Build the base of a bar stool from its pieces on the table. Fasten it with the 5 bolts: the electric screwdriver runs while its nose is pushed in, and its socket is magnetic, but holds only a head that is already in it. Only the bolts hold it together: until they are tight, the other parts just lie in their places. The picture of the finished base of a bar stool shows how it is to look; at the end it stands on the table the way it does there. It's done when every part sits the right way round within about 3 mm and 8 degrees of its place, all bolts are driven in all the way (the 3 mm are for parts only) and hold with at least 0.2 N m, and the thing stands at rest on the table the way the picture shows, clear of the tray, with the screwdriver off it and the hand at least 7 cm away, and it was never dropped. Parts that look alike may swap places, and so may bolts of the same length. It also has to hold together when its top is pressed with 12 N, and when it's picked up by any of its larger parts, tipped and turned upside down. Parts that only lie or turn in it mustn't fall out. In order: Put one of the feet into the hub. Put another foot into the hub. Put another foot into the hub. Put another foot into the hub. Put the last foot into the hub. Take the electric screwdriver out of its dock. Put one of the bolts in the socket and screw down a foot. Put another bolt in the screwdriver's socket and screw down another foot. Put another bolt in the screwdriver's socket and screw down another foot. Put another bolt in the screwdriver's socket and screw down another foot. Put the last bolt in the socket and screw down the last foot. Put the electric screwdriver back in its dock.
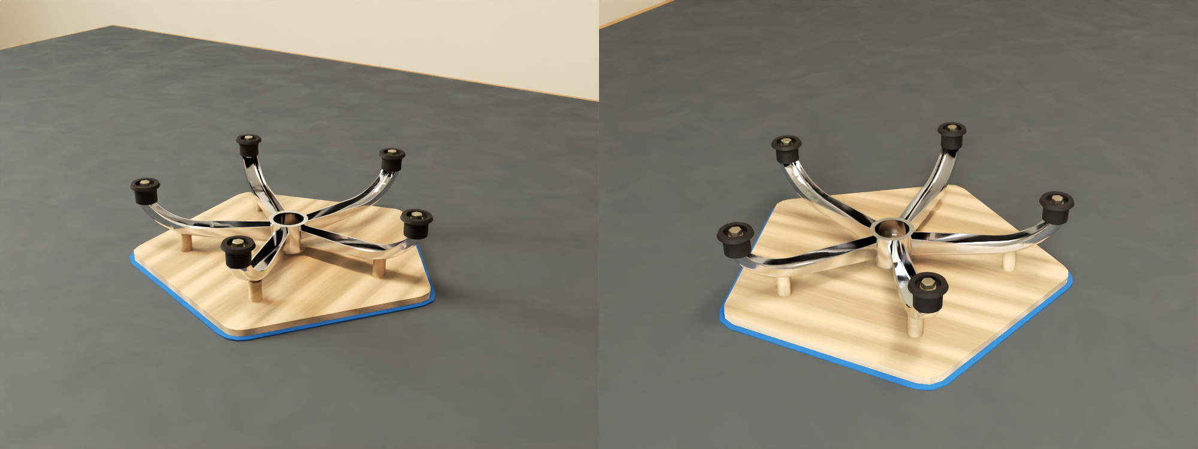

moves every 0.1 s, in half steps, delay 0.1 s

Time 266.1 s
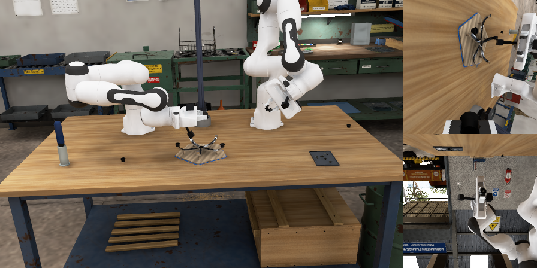C521 R499635666600500501499500600042e349600691 L567635679417555500445417499016e593519760

L403470477499498531500
L402472481499498531500
L402474481499498528500
R500500500 L402476478499498528500
L402476475500498527500
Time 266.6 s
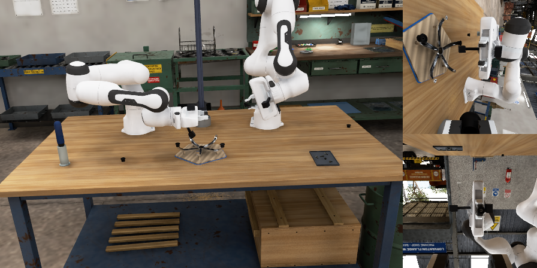C521 R499635666600500501499500600042e350600691 L542627673405531500469405500016e590519751

L400474474499498526500
L402472475500498524500
L402476481499498523500
L407482485498498520500
L411488489500498516500
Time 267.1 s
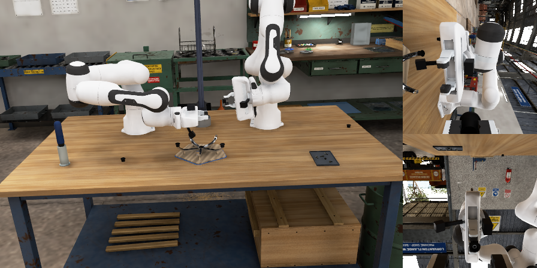C521 R499635666600500501499500600042e350600691 L516620667400510500490400500016e581520739

L422492492501498511500
L433496497501498508500
L450500499500498506500
L467500498
L483500498
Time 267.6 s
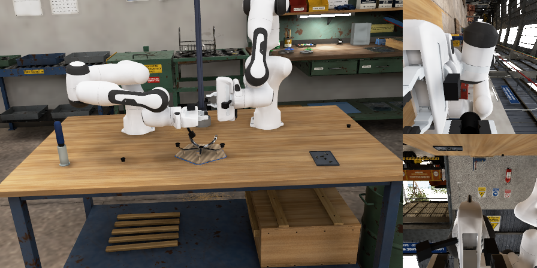C521 R499635666600500501499500600042e350600691 L497618666400500500500400500016e573522733

hold
hold
hold
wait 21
R497494500e499492502
R493486502e496476505
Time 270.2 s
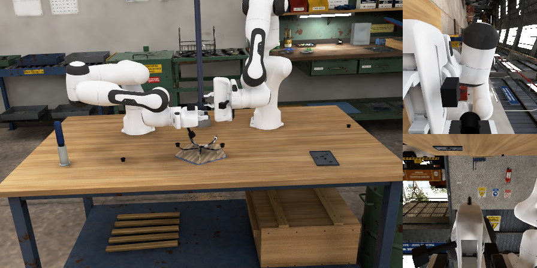C521 R499635666600500501499500600042e350600691 L495618666400500499500400500016e572522733

R489472501e492454509
R484458500e490444515
R483450501
R482448505
R488454505
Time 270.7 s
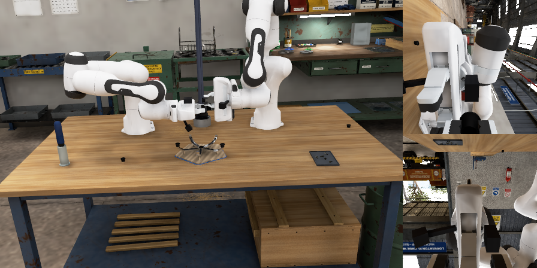C521 R496626666600500501499500600042e347590694 L495618666400500499500400500016e572522733

R494464500
R500476497
R501484498
R500490500
hold
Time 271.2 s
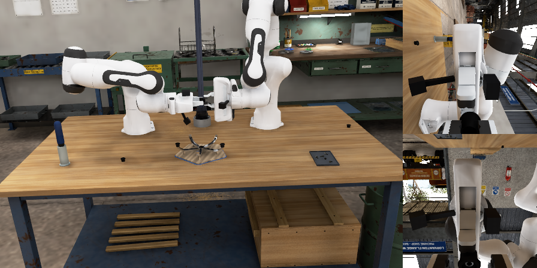C521 R495619666600500501499500600042e346584696 L495618666400500499500400500016e572522733

hold
R502500501498500499460
R502500501498500499460
R500500500500500500460
hold
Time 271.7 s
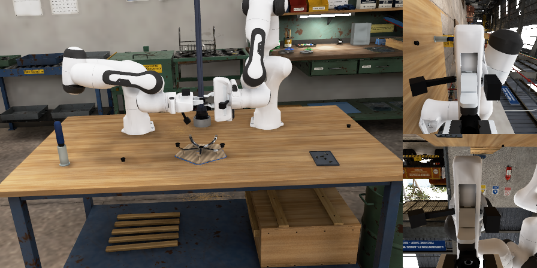C521 R495618666600499501499500600022e345585696 L495618666400500499500400500016e572522733

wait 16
L500500500500500500520
hold
hold
hold
hold
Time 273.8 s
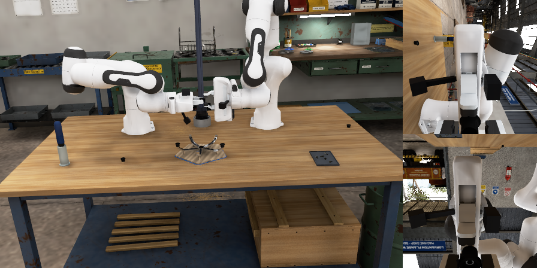C521 R495618667600500501499500600021e345584697 L495618666400500499500400500036e572522733

hold
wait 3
R491502498 L508500499
R479502497 L521500500
R471508491496500507500 L543502500
R472518483490500518500 L561506500498500499506
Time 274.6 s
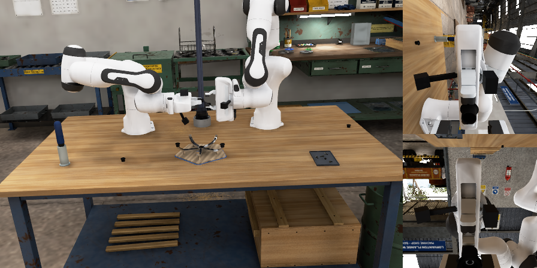C521 R492619666600500501499500600021e344583698 L498618666400500499500400500036e573522733

R477528477483498528500 L582510500497500495500
R483534471480498538500 L597512502494502489500
R489536470476496546500 L605516502491502486500
R494536468475494547500 L602522499490502484500
R498536469475490547500 L597528502489502482500
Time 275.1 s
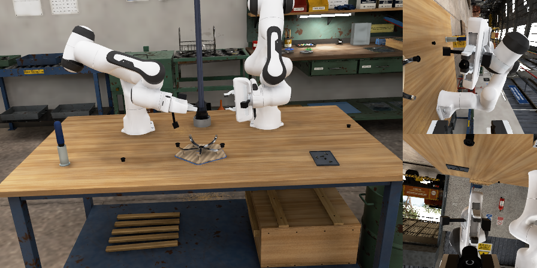C521 R487627659595530501493517598021e352561702 L522621666400508499492400505042e581520737

R498536472476488548500 L593534507487502481500
R498534475476486548500 L590536510487502478500
R499532477476486548500 L590534510487502478500
R499532477478484550500 L591532511487504475500
R499532477479482548500 L593532515487506475500
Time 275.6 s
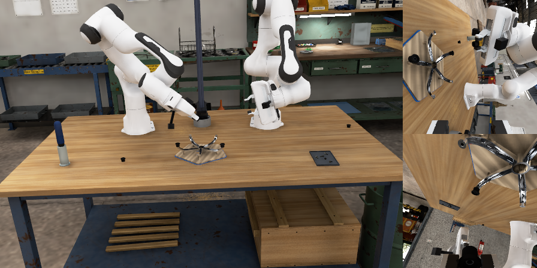C521 R487636653574567502471529591021e382534710 L546630669403525498475405516042e587520740

R500530476482480548500 L593532518487506475500
R500530476483480549500 L595534519486506474500
R503530476485478548500 L592530522486506474500e523500525
R500532476486476546500 L591528524487506473500
R500538476489476546500 L591528527487508473500
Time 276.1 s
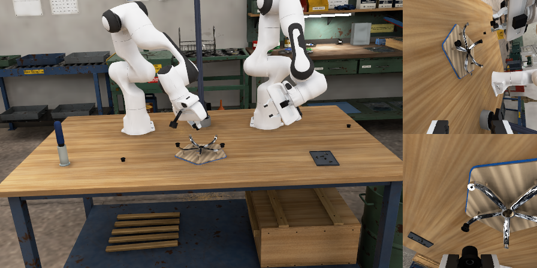C521 R487644646538592502442523578021e408528716 L570637674411546497455415529042e592519745

R497544476492476546500 L593530528487508473500
R496548480496478541500 L593530528487510473500
R495546482497482534500 L591532527488510471500
R496546486497488524500 L588534527488510471500
R497546492499494513500 L587534528488510471500
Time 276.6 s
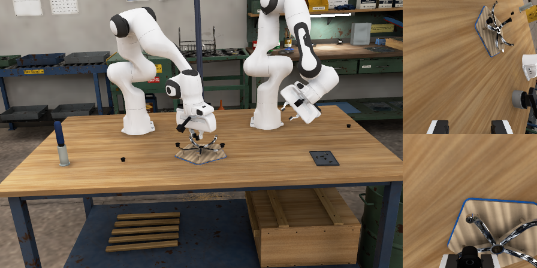C521 R486654640504600500423503564021e418533709 L594645681425566496439433542042e595519751

R497540497500498506500 L584532528489512470500
R498530499 L584534528491512471500
R500518500 L581534529491512471500
R500510503 L583534530491512471500
L586530533491512471500
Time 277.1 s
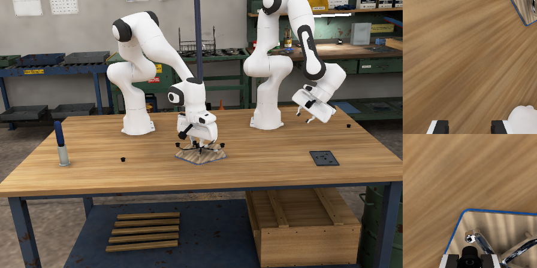C521 R486662639500600500422500563021e421538704 L615654689443582495430454555042e596520750

L590528537492512472500
L589528538492512472500
L585530540494512473500
L584530544495510475500
L584528547495510475500
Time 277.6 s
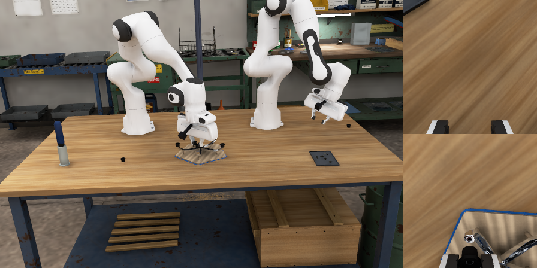C521 R486662639500600500422500563021e421538704 L637661699463593494428475565042e597520745

L584528553495512475500
L584528555497512476500
L585530558499510477500
L580534557499508477500
L573540550499508480500
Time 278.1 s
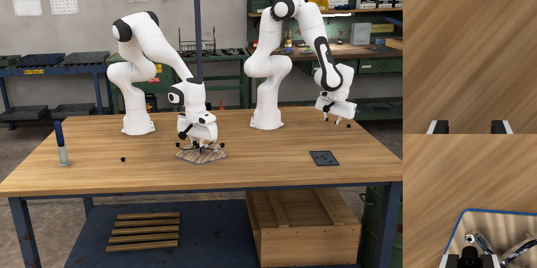C521 R486662640500600500422500563021e421538704 L659668713481598493432492573042e601524733

L562542541499506486500
L550542531499504489500
L537538524499504492500e537536458
L524532515
L513526509
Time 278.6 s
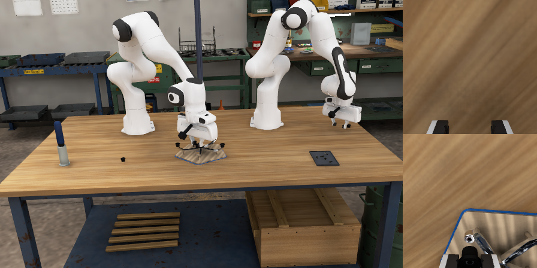C521 R486662640500600500422500563021e421538704 L672678722491599493435500576042e612533719

L507516504
L503506503501500498500
hold
hold
hold
